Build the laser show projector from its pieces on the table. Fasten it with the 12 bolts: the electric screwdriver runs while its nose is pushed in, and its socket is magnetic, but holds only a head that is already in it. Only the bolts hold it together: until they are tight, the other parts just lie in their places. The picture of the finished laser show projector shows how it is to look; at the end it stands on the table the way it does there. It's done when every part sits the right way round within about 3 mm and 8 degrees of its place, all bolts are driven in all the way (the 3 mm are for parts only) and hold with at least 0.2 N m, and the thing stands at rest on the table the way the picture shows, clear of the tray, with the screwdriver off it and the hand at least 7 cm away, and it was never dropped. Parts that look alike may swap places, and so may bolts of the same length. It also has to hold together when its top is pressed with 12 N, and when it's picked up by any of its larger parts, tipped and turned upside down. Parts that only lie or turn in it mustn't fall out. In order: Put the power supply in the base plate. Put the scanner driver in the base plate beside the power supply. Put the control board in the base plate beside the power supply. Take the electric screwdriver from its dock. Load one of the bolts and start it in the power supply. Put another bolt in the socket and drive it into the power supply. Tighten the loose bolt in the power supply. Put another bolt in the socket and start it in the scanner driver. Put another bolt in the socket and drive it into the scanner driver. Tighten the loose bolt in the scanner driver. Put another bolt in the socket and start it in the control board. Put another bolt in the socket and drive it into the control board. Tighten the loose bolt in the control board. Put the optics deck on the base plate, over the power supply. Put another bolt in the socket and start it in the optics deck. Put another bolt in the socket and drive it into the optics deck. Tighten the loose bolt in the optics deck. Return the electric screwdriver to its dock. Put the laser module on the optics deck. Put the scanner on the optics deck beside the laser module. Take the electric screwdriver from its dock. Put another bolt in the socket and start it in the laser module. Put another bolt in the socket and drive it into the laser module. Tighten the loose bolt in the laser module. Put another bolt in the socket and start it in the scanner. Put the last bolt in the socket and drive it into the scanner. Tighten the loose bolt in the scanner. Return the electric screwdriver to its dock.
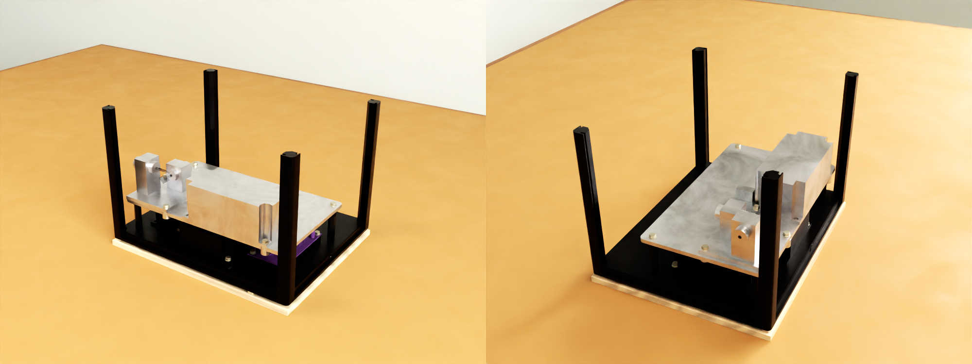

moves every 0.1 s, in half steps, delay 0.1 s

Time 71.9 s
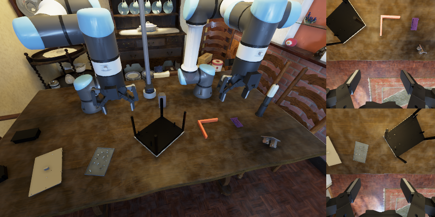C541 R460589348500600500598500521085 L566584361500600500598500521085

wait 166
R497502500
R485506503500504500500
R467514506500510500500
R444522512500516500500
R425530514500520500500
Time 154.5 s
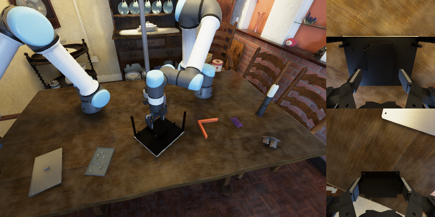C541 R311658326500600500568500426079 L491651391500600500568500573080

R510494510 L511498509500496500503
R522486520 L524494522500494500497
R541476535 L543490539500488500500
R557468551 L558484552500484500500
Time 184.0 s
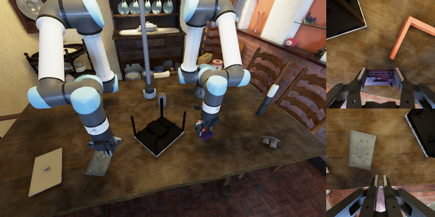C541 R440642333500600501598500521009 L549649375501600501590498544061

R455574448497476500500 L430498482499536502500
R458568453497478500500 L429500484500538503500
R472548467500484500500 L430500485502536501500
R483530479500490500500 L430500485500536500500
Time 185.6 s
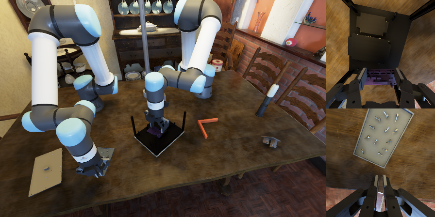C541 R430658322500600501593500538009 L488647380502600501580499440061

L459526513502522501500
L474538507499514502500
L486548504
L496546502
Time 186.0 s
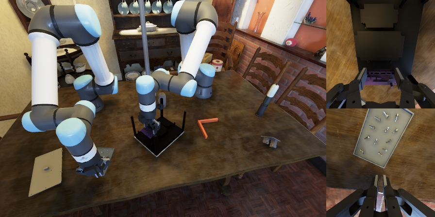C541 R430658323500600501593500538009 L482654382502600501572499431061

L500532500
L500518500
hold
L500502500
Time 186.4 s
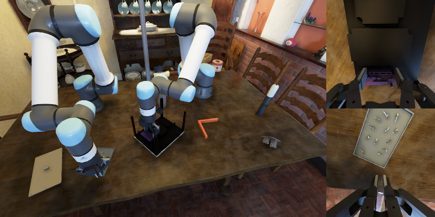C541 R430658323500600501593500538009 L482659382502600501573499431061

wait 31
L500502500
L502504501503500500500
L503506503
L505508504501500498500
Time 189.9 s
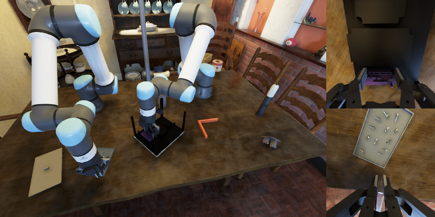C541 R430658323500600501593500538009 L482660382502600502573500431061

L503508503
L502506501
L500506500
L500506500
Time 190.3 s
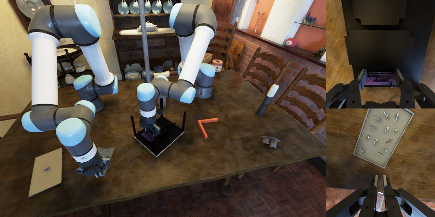C541 R430658323500600501593500538009 L483661382502600502573500431061

L499506502
L499504502
L500504500
hold
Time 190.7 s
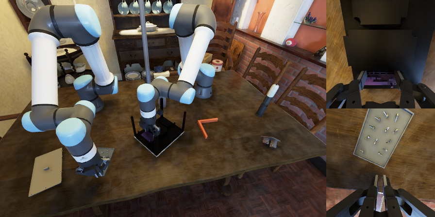C541 R430658323500600501593500538009 L482662382502600502573500431061

L500502500
hold
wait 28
L500502500502500501515
L500502500502500501508
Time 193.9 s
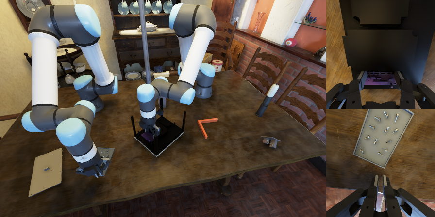C541 R430658323500600501593500538009 L482663382502600502573500431061

hold
hold
R500498500500498500500 L500494500
R502498504500492500500 L500484500
